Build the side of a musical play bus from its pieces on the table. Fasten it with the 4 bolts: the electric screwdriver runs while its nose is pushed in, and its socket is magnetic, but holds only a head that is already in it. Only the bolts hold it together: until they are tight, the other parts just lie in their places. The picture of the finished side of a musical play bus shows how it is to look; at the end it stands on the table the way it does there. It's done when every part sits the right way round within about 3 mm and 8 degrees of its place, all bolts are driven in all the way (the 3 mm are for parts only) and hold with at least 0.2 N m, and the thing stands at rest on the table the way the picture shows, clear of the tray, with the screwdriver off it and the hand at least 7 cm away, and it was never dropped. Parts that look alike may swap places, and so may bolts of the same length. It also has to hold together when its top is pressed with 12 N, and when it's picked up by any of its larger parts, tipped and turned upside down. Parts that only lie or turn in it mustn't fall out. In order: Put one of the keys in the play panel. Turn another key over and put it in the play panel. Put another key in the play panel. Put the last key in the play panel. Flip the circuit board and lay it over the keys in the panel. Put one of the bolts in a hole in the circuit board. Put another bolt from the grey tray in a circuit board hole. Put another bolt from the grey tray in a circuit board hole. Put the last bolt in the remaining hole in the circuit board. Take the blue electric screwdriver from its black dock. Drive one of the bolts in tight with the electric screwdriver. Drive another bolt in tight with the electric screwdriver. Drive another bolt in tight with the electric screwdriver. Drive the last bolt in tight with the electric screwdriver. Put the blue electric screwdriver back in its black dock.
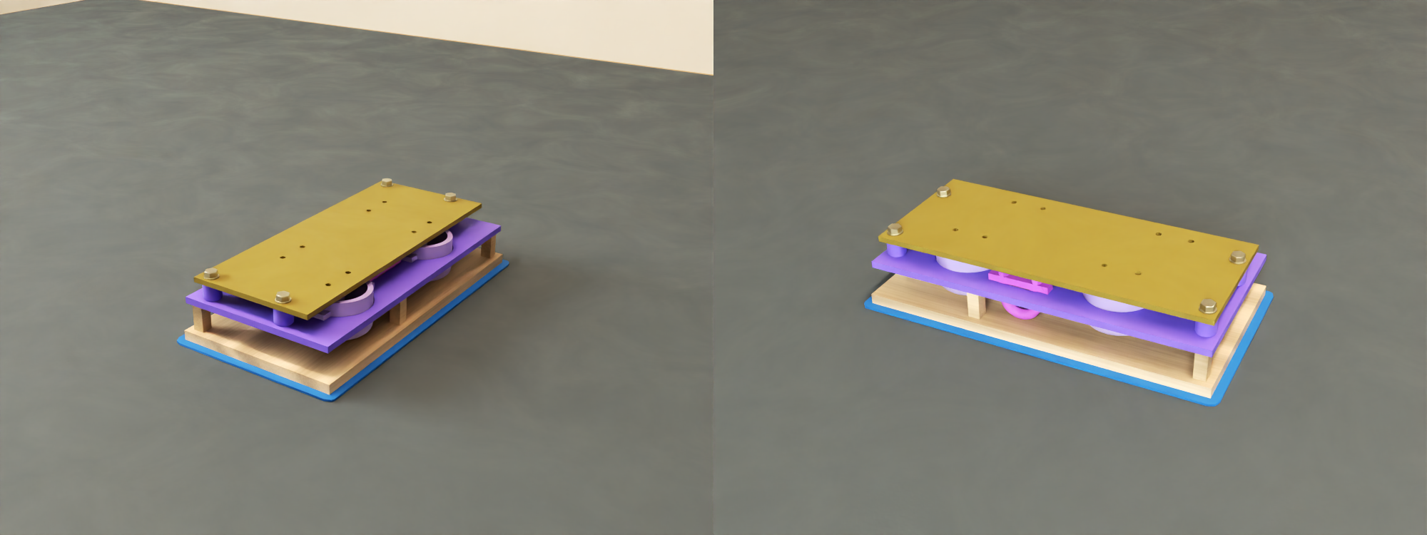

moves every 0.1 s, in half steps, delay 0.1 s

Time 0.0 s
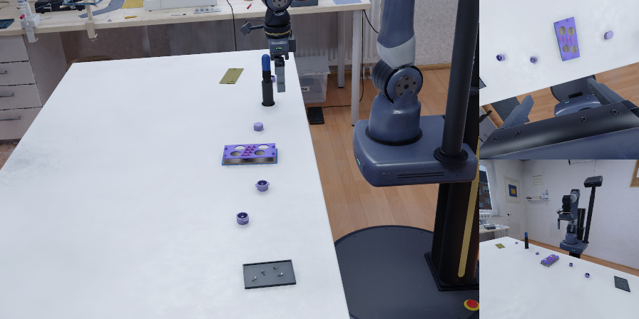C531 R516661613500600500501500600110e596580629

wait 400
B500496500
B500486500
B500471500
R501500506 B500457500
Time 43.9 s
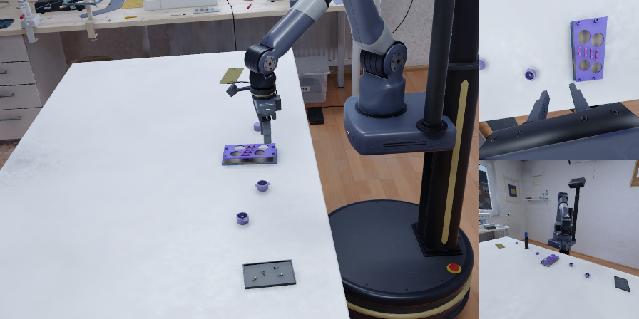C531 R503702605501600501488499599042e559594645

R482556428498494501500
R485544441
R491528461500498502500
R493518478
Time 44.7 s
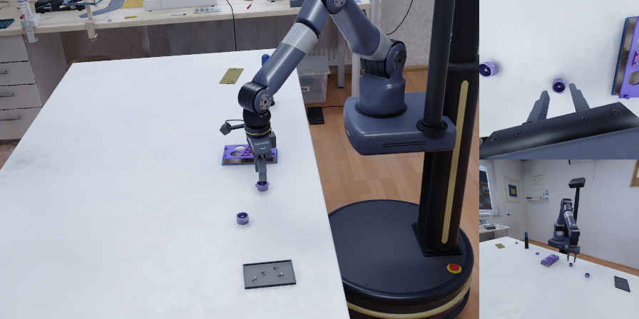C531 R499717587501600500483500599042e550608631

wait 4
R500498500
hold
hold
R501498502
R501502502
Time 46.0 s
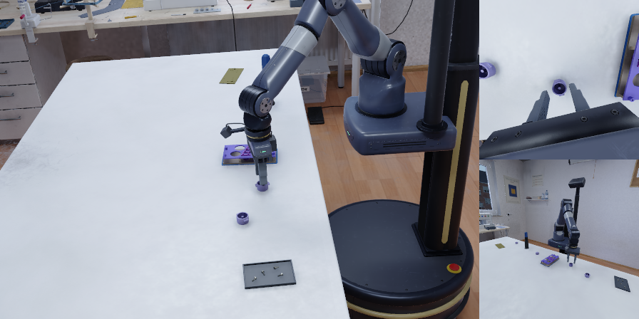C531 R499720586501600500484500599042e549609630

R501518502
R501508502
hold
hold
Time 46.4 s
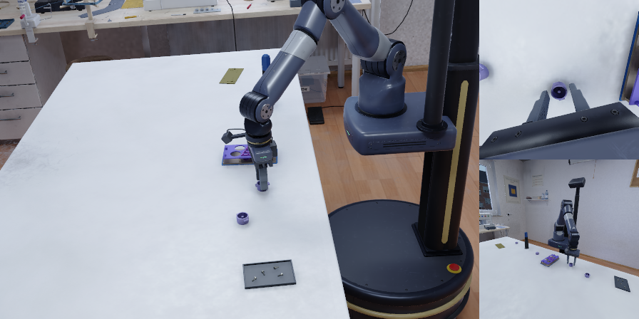C531 R499724586501600500484500599042e548611629

R501498502500500500460
R501498502500500500460
R501498502500500500460
hold
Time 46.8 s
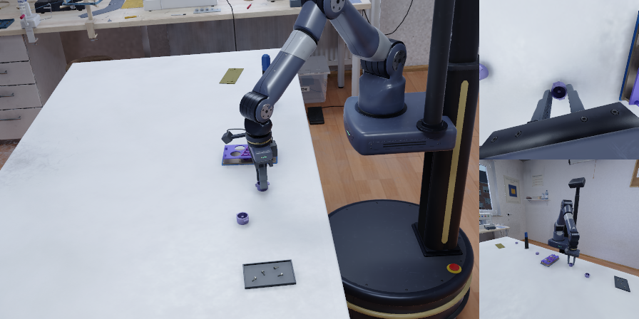C531 R499724587501600500484500599031e548611629

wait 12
R500496502
R500492502
R501488504
R503480515500502502500
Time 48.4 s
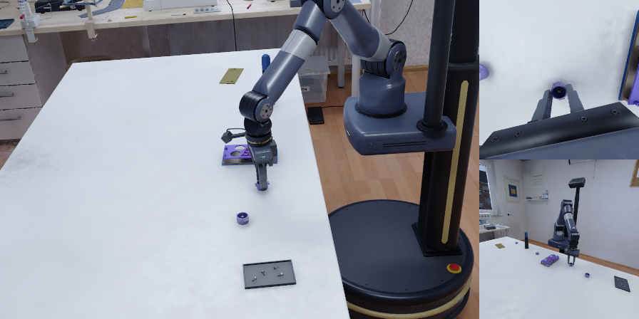C531 R499724587501600500484500599030e548610629

R501472529500506502500
R503464550500508500500
R502460568500510498500
R502458587500514500500
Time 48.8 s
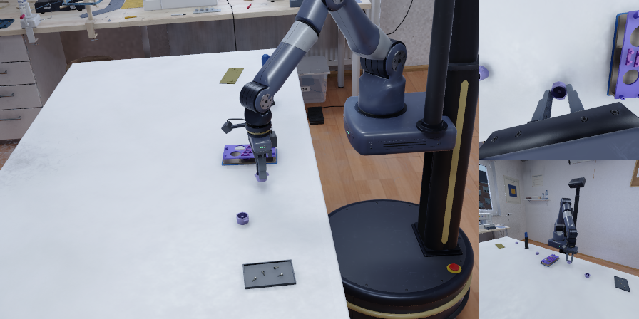C531 R499719591500600500487500599030e550605634

R502464597500516500500
R499478600500516500500
R498494594502514500500
R499506580502512500500
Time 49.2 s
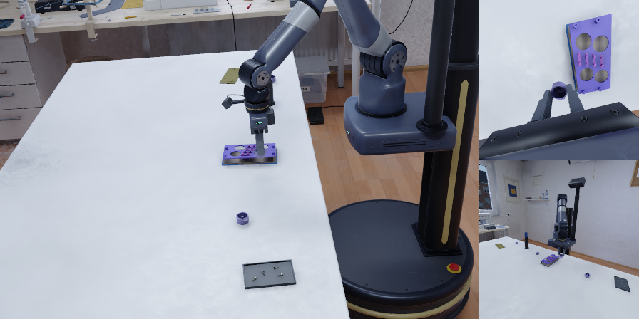C531 R499711613500600499499501600030e554597646

R500512560500510500500
R499516537
R502514519502502500500
R502510509
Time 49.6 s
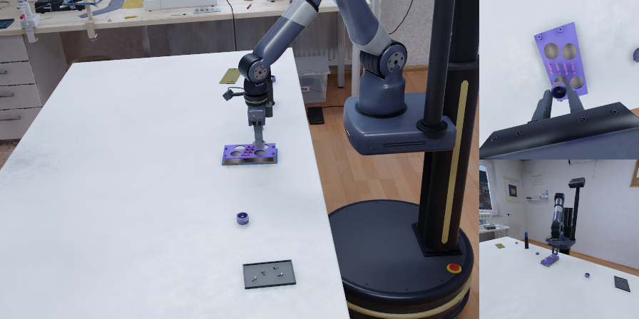C531 R499713626500600499506501600030e553595652

R501506504
R500504502
hold
hold
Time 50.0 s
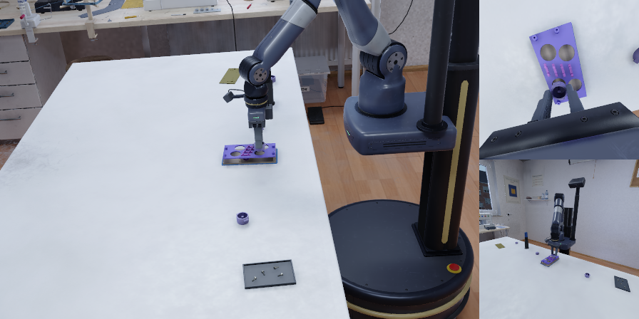C531 R499715627500600500506500600030e552596652

hold
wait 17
R501502502
R501506502
R501510502
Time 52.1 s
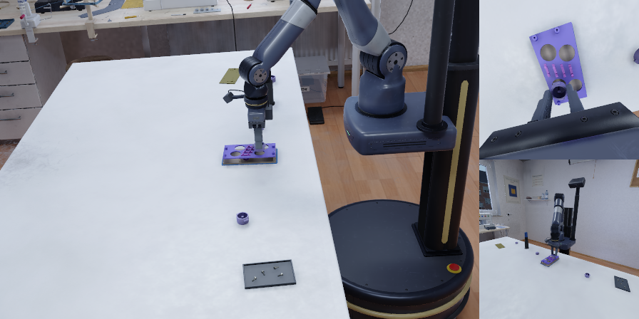C531 R499716627500600500506500600030e552596652

R502512500
R502512500
R500508502
hold
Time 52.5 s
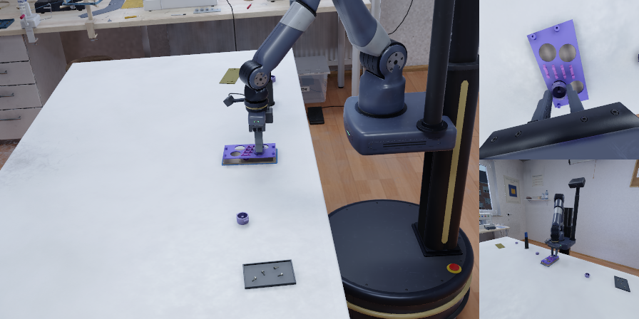C531 R499718627500600500506500600030e551597651

R502500500
R502500500
R502502500
R501502502
R501502502
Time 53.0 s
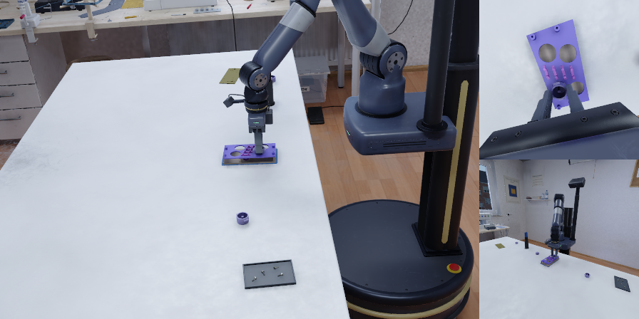C531 R499719627500600500506500600030e550598651

hold
R501502502
R502504500
R502508500
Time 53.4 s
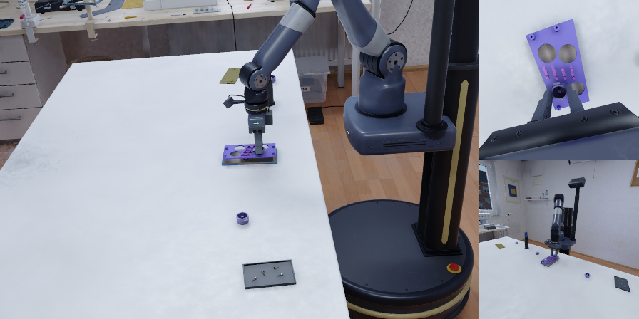C531 R499720627500600500506500600030e550598651

R502508500
R501508502
R501506502
R502504500
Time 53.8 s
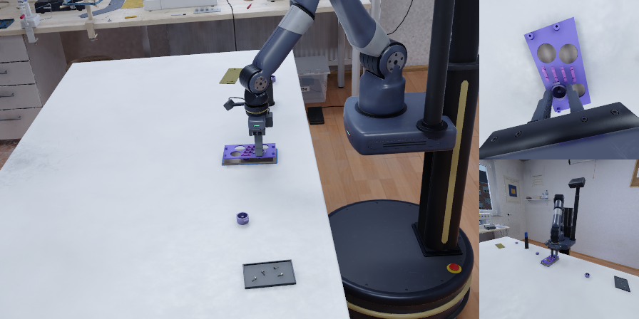C531 R499722627500600500506500600030e549599650

R502504500
hold
R502498500
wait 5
R501500502500500500514
R501500502500500500504
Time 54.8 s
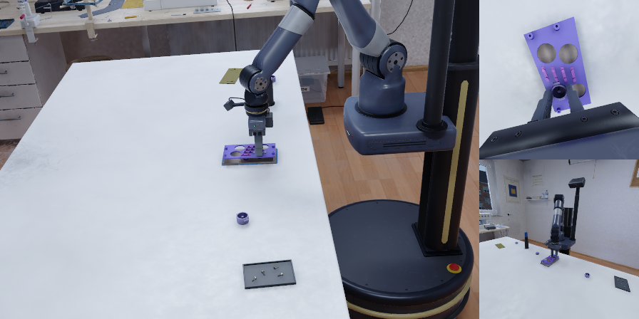C531 R499722627500600500506500600030e549599650

hold
R500498500
hold
hold
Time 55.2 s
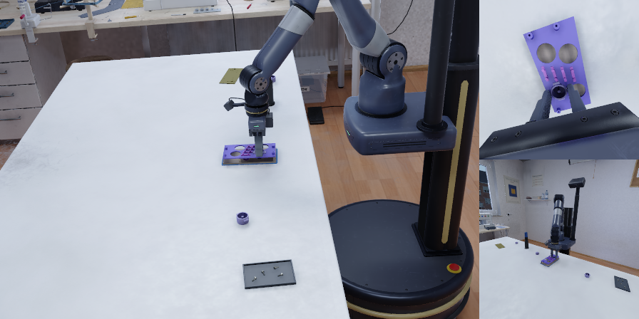C531 R499722627500600501506499600034e549599650

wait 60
R501496502
R501494502
R501492502
R500486502
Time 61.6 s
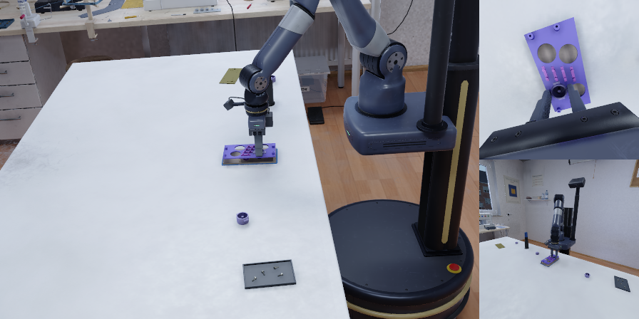C531 R499721627500600501506499600034e549599650

R500480508498506500500
R502476519497514497500
R503472538495528495500
R505470555494540490516
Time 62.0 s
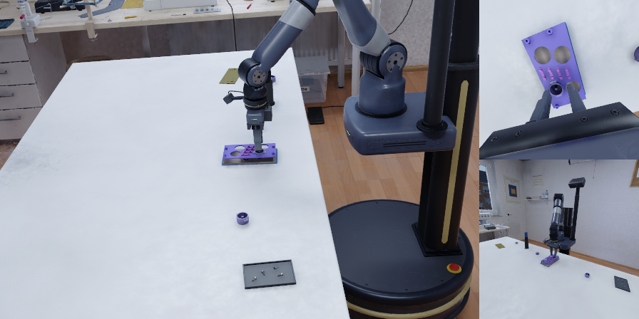C531 R499717630501600499514501599034e551597652

R504472571493552488500
R502476585491564487500
R502482595489570485500
R501488599487570485500
